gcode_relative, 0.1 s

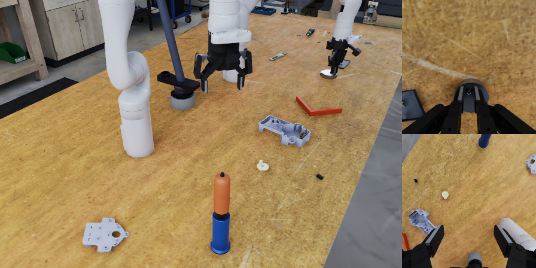R 348 -289 291, 0 0 -100, -71 -71 0, 85. L 444 582 45, 0 0 -100, -23 -97 0, 17. Camera 752 -1003 692, -46 69 -56, 84 55 -1

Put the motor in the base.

T2 G91 G1 X0.7 Y-0.8 Z-0.5
